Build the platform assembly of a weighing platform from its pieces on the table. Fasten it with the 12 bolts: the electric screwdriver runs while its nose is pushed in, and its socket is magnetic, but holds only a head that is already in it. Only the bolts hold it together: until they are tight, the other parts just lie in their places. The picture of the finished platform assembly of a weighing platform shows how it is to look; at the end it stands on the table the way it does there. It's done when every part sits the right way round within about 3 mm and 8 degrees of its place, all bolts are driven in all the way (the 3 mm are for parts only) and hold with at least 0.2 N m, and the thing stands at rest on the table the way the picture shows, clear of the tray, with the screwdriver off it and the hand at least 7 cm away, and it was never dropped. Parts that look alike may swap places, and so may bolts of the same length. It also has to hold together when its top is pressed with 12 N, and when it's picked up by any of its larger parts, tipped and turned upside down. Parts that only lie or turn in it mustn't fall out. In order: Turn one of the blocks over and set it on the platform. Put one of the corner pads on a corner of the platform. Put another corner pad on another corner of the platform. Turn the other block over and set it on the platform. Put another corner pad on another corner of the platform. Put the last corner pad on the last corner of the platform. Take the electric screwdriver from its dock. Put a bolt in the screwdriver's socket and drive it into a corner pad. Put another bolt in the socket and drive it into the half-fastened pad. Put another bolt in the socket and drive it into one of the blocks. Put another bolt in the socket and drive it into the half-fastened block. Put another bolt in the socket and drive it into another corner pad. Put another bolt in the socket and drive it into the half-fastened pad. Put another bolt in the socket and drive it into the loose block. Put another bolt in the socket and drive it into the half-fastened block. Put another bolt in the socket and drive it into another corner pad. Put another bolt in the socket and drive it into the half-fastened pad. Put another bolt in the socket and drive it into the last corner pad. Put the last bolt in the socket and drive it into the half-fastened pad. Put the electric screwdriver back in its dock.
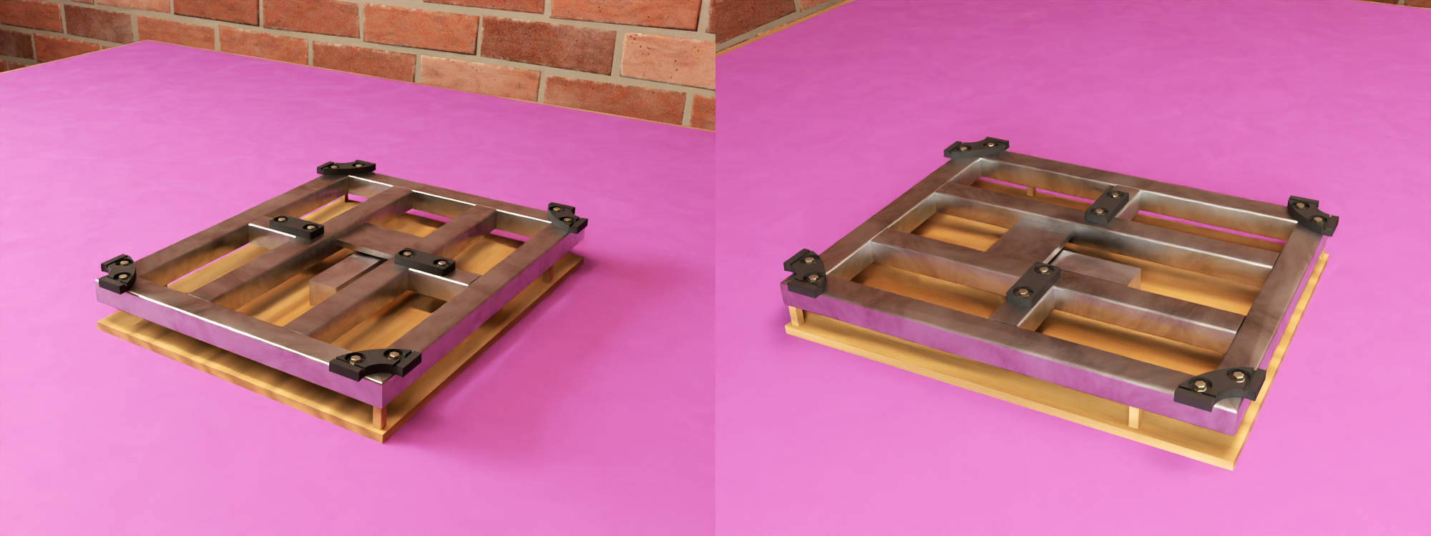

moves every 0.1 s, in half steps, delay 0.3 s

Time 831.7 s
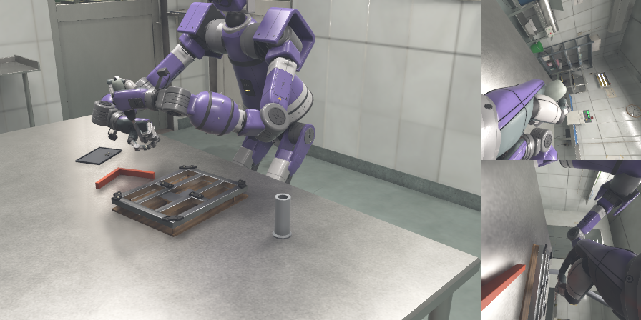C521 R431635632530546417595477522000t517540606i519553608m507544571r490541563e413615734 L412582629449476583585468543000t535435602i520461566m506462566r490465561e524612624

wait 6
Lm499491493r500491493
hold
hold
hold
hold
hold
Lm500491492
hold
hold
Lr499491492
hold
R500498500
R498492498498496500500
R494486494498492498500 Lr499491493
R494484492498490498500
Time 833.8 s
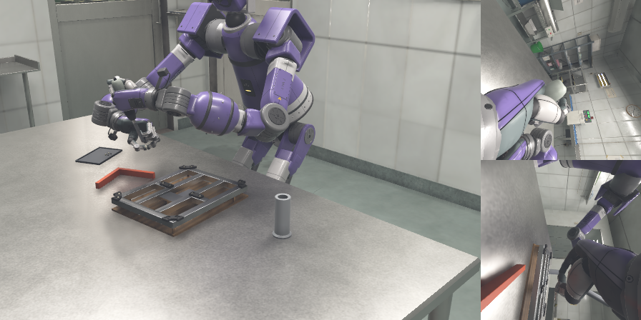C521 R431635632530547417595477522000t517540606i519553608m507544571r490541563e413615734 L412582629449476583585468543000t535435602i520461566m505462566r491465560e524612624

R494484494498490500500
R498488496 Lm501491492
R498494498
R500496500500502500500
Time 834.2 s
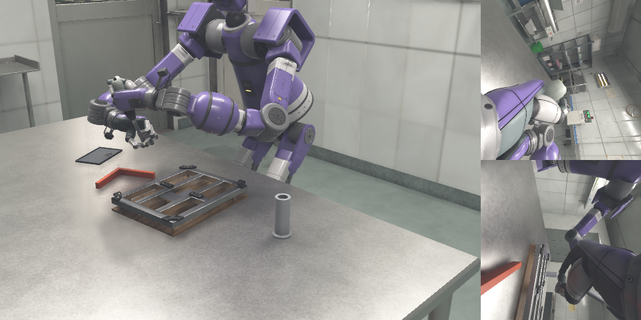C521 R430632631536545418593477528000t517540606i519553608m507544571r490541563e413613730 L412582629449476583585468543000t535435602i520461566m505462566r490465560e524612624

R500496500
R500498500500506502500
R500498498502510504500
R500498500502512506500 Lm499491493
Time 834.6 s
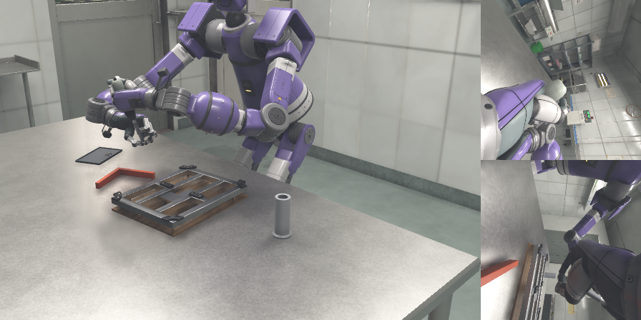C521 R430630630536545418593477529000t517540606i519553608m507544571r490541563e412612729 L412582629449476583585468543000t535435602i520461566m506462566r490465560e524612624

R500498500502512506500
R500498502504514504500
R502500502504512504500
R502502502
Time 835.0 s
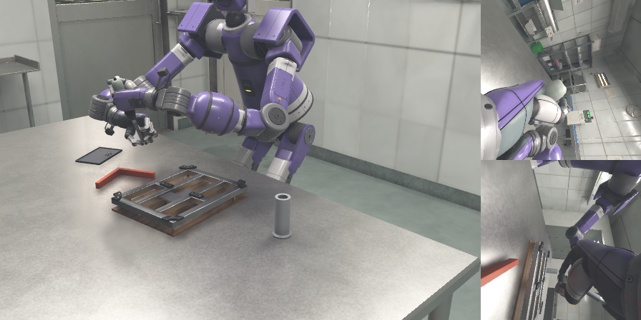C521 R430630630529547416595479521000t517540606i519553608m507544571r490541563e412613732 L412582629449476583585468543000t535435602i520461566m505462566r490465560e524612624

R502504502
R502506502
Lm500491492
R500502502
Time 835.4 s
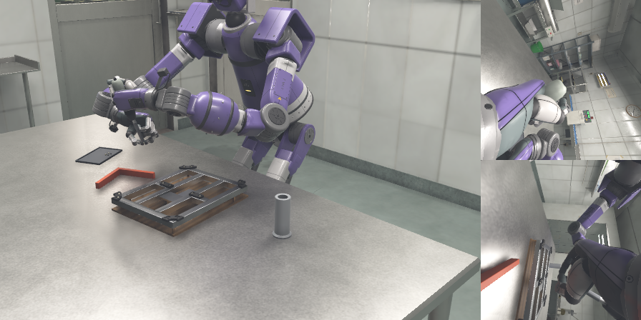C521 R430630630522549416597481515000t517540606i519553608m507544571r490541563e412614735 L412582629449475583585468543000t535435602i520461566m505462566r490465560e524612624

hold
hold
R502500500
hold
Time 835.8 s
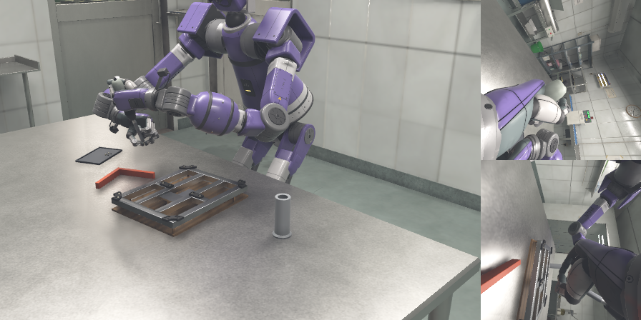C521 R430631631522549416597481515000t517540606i519553608m507544571r490541563e412614735 L412582629449475583585468543000t535435602i520461566m505462566r490465560e525612624

hold
R500500500
hold
hold
R500500500
hold
hold
hold
Lm501491493
Lr499490494
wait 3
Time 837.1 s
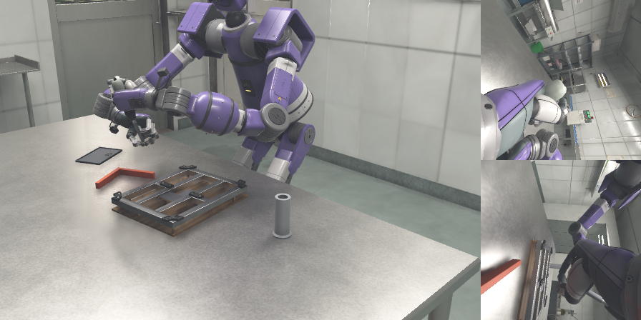C521 R430631630522549416597481515000t517540606i519552607m507544571r490541563e412614735 L412582629449476583585468543000t535435602i520461566m505462566r490465560e524612624

Lm500491492r499491493
hold
hold
Lm499491492
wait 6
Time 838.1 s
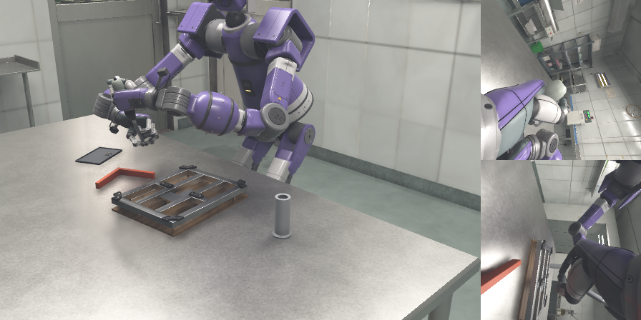C521 R430631630522549416597481515000t517540606i519552607m507544571r490541563e412614735 L412582629449476583585468543000t535435602i520461566m506462566r490465560e524612624

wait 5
Lm501491492
hold
hold
hold
Lr499491492
hold
Li500492491m500491492
hold
Lm499491492
Li501492491
hold
hold
hold
Lr500491493
hold
hold
hold
Ri500500499
Rt500498500i499503500m500500502r500500501
Rt500495500i499506500m500499503r500500503 Lm501491492
Rt500495500i499506501
Rm499500502 Lr499491493
hold
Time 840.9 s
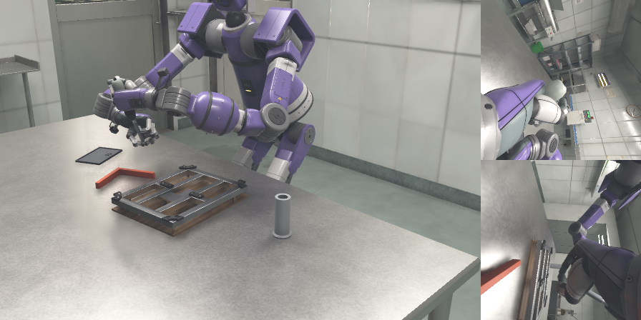C521 R430631630522549416597481515000t517540606i519553607m507544571r490541563e412614735 L412582629449476583585468543000t535435602i520461566m505462566r491465560e524612624

R496496510 L506496492i502492491
R492488524500502500500e488494528 L518494478
R483488542500512500500 L540494467498498500500
R471494558500526500500 L564498465496494502500i501492491m499491493
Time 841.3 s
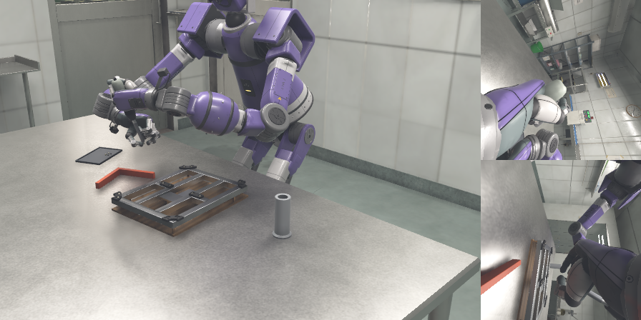C521 R430631630522549416597481515001t517535606i518559608m506544574r490541566e412614735 L412582629449476583585468543000t535435602i520461566m506462566r491465560e524612624

R461504569504544500500 L584502467492490502500e586504495
R457514571508560500500 L596504471490486504500
R453520571512568500500e498468626 L602506471488480506500
R451522565514566498500 L602508475486476506500
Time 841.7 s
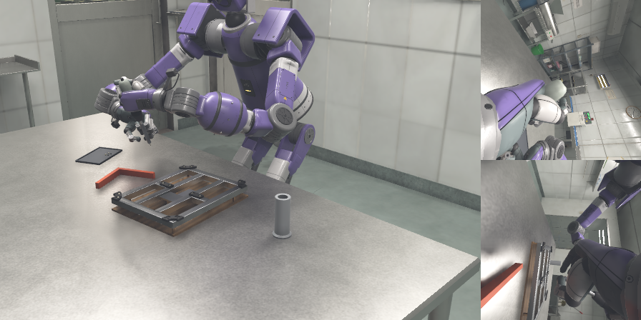C521 R425629639514549414598481505001t517535606i518559608m506544574r490541566e410614748 L420582623447476582584469545000t535435602i521461566m506462566r491465560e531612623

R449524563520564492500e503464580 L604508475482472506500
R449526563524562486500e519492560 L604508475478470506500r499491494
R445524559528558480500 L602506477476468506500
R439526557532554474500 L600506477476468504500
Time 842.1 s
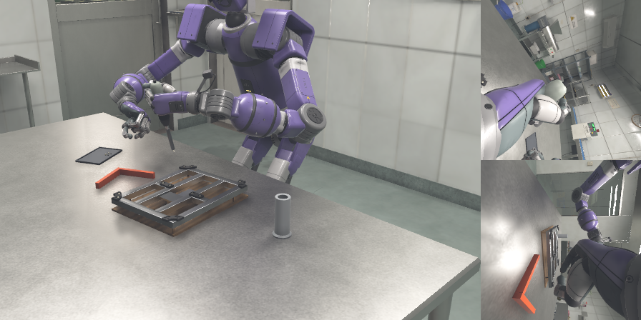C521 R414634654474557422589483458001t517535606i518559608m506544574r490541566e409608773 L441583616436481575577477560000t535435602i520461566m505462566r491465560e555613626

R437526555536546466500 L596508475480470502500i500492491
R435530555537538457500 L596514475482474502500r499491493
R437532553539530449500 L594522475484476500500
R445532547537520445500 L582526479486482500500m501491492
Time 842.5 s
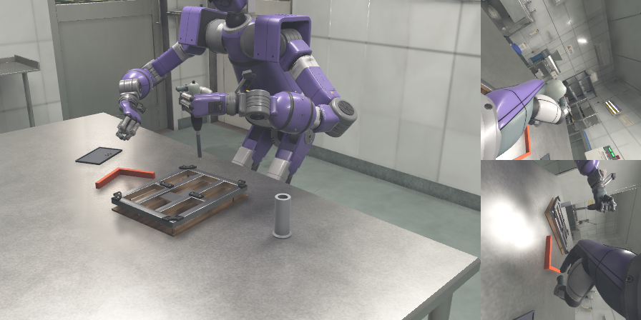C521 R401640668456576452560485421001t517535606i518559608m506544574r490541566e413607783 L463585610420489559560492579000t535435602i520461566m505462566r490465561e579611636

R454532537529510450500 L564532483490488500500i501492491
R464534528521504458500 L548540485494492500500
R478532518514500474500 L528540490
R490528508506500490500 L510532496
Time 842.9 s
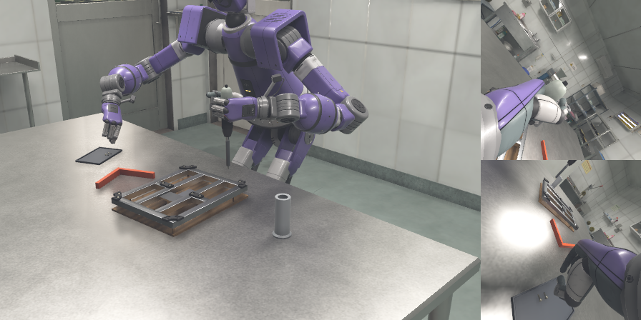C521 R389647681480597484536492407001t517535606i518559608m506544574r490541566e408602781 L482590604411495545545502589000t535435602i520461566m505462566r490465561e588615653

R496522504 L502522500
R498510502502500500500 L500510500m500492492
L500502500
hold
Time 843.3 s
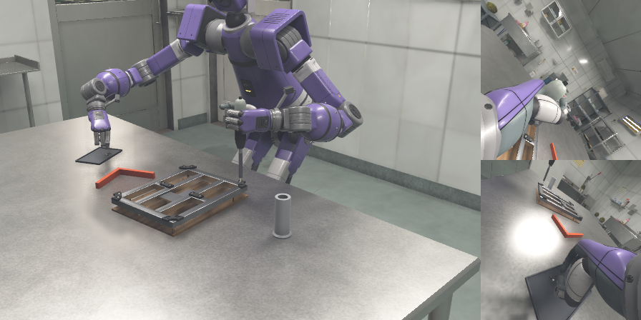C521 R385654686501600494534494406001t517535606i518559608m506544574r490541566e407604775 L489597602409496542542504591000t535435602i520461566m506462566r490465561e587621661

hold
hold
Li502492491
Lm499491492
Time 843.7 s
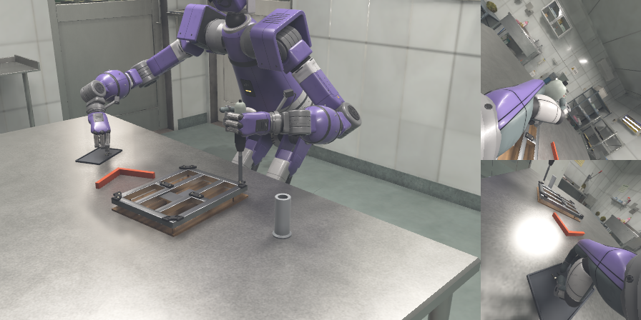C521 R384656686502600495534495406001t517535606i518559608m506544574r490541566e407605774 L489599602409496542542504591000t535435602i520461566m506462566r490465561e586621662

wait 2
Lr499491492
hold
Li501492491
hold
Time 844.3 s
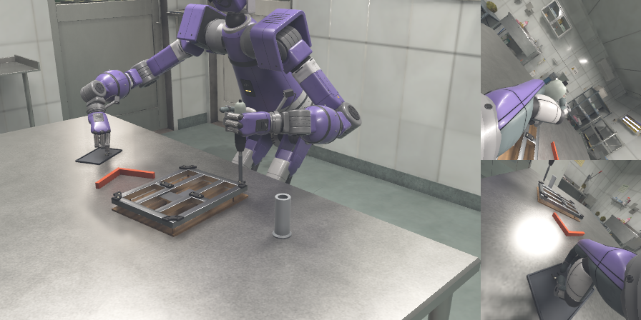C521 R384656686502600495534495406001t517535606i518559608m506544574r490541566e407605774 L489599602409496542542504591000t535435602i521461566m505462566r490465560e586621662

hold
Lm500491492
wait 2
Li500492491
hold
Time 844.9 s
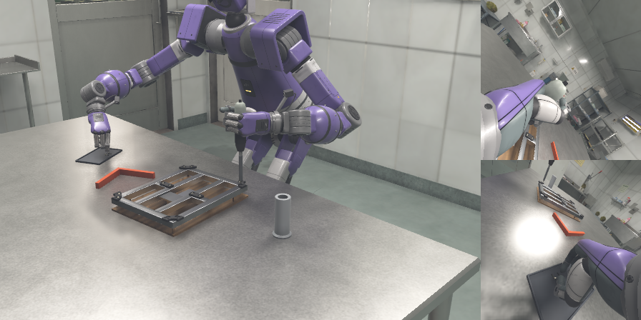C521 R384656686502600495534495406001t517535606i518559608m506544574r490541566e407605774 L489599602409496542542504591000t535435602i520461566m505462566r490465560e586621662

Lm501491492r500491493
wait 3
Lr499491493
hold
Li501492491m500491492
hold
hold
Lm499491492
hold
Li502492490
hold
hold
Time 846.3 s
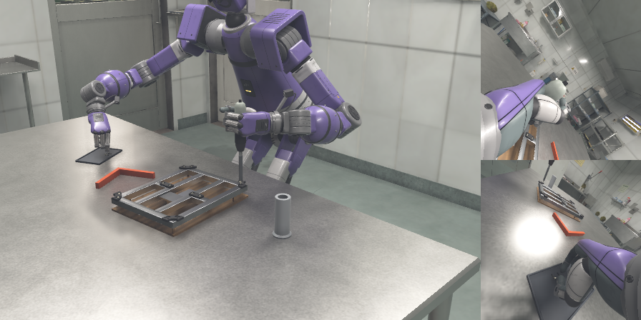C521 R384656686502600495534495406001t517535606i518559608m506544574r490541566e407605774 L489599602409496542542504591000t535435602i520461566m505462566r491465560e586621662

hold
Li501492491
hold
Lm500491493
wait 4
Lr499491494
Li500492491
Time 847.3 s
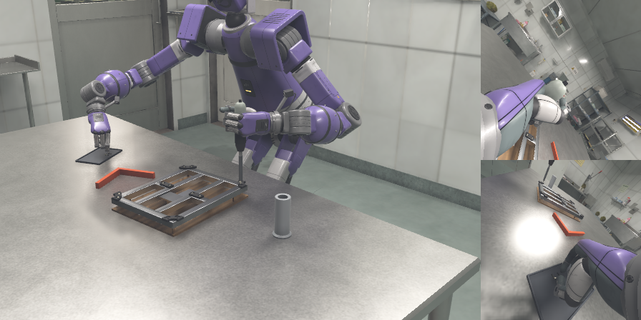C521 R384656686502600495534495406001t517535606i518559608m506544574r490541566e407605774 L489599602409496542542504591000t535435602i520461566m505462566r491465560e586621662

Lm501491492
hold
hold
Lr499491493
hold
Li501492491
Lm500491492
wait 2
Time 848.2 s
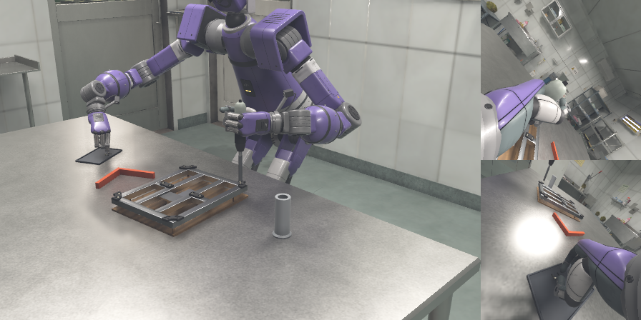C521 R384656686502600495534495406001t517535606i518559608m506544574r490541566e407605774 L489599602409496542542504591000t535435602i520461566m506462566r490465560e586621662

R504502502 L500500500m499491492
R512510504 L500502500
R516516506 L502506500500498498500
R510516504 L502506500
R504514502 L500504502
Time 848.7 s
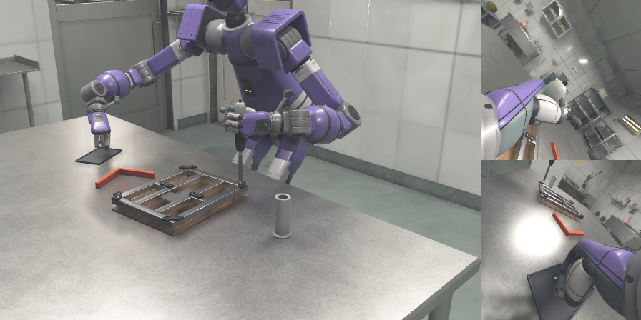C521 R385656686502600495534495406001t517535606i518559608m506544574r490541566e407605775 L489599602409496542542504591000t535435602i520461566m506462566r490465560e586621662

R502512500 L498504500
R500510500 L500504500
Li502492491
hold
